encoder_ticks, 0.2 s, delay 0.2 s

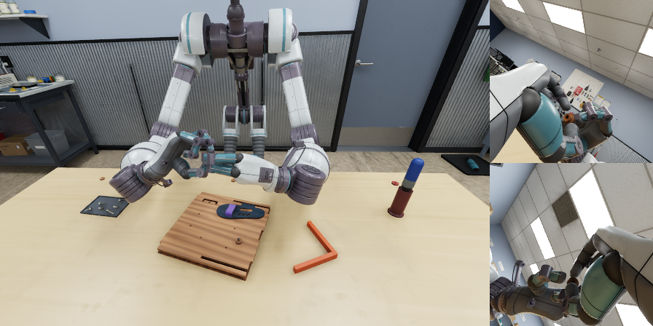R joints 58 16 -21 74 144 -72 -123, 783 2 290, 35 94 0, -47 18 86, 4, tips 25 40 134, 27 74 135, 8 55 81. L joints 57 12 -14 76 121 -63 -17, 782 -4 288, -35 -94 0, -81 30 -50, 14, tips 24 -34 133, 26 -83 135, 9 -54 90. Torso joints 466. Base. Camera 1233 127 550, -85 -9 -52, -8 100 -3
2712,2230,1812,2892,3689,1233,647,4,25,40,134,27,74,135,8,55,81,2695,2189,1884,2908,3428,1328,1857,14,24,-34,133,26,-83,135,9,-54,90,466,0,0,2048

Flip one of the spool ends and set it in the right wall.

2713,2229,1813,2889,3689,1232,647,0,25,43,132,27,70,134,8,55,81,2695,2189,1884,2908,3428,1328,1858,9,24,-37,132,26,-80,134,9,-53,89,466,0,0,2048
